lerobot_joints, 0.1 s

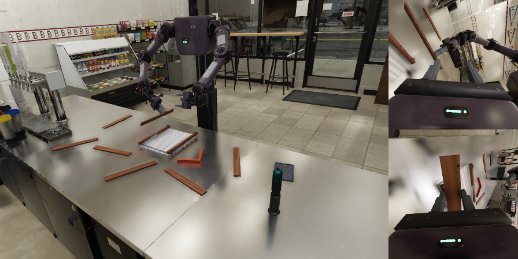R joints 21 45 -61 80 -31 14 115, 431 -102 120, 21 76 -61, 24 57 79, 37. L joints 58 23 -95 40 -57 76 -116, 484 62 250, -27 -95 -16, -45 -2 89, 62. Torso joints 931. Base. Camera 1826 913 751, -80 -44 -42, -46 89 -6
{"right_j1.pos": 21.1, "right_j2.pos": 45.2, "right_j3.pos": -61.2, "right_j4.pos": 79.8, "right_j5.pos": -30.8, "right_j6.pos": 13.7, "right_j7.pos": 115.0, "right_grip.pos": 33, "left_j1.pos": 58.0, "left_j2.pos": 23.5, "left_j3.pos": -94.9, "left_j4.pos": 39.6, "left_j5.pos": -56.8, "left_j6.pos": 75.6, "left_j7.pos": -115.9, "left_grip.pos": 56, "t1.pos": 931.2, "forward.pos": 0.0, "left.pos": 0.0, "turn_left.pos": 0.0}

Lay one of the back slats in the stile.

{"right_j1.pos": 16.2, "right_j2.pos": 44.3, "right_j3.pos": -60.9, "right_j4.pos": 79.9, "right_j5.pos": -23.7, "right_j6.pos": 23.9, "right_j7.pos": 106.4, "right_grip.pos": 25, "left_j1.pos": 58.0, "left_j2.pos": 23.4, "left_j3.pos": -94.9, "left_j4.pos": 39.5, "left_j5.pos": -56.8, "left_j6.pos": 75.6, "left_j7.pos": -115.9, "left_grip.pos": 56, "t1.pos": 931.2, "forward.pos": 0.0, "left.pos": 0.2, "turn_left.pos": 0.0}
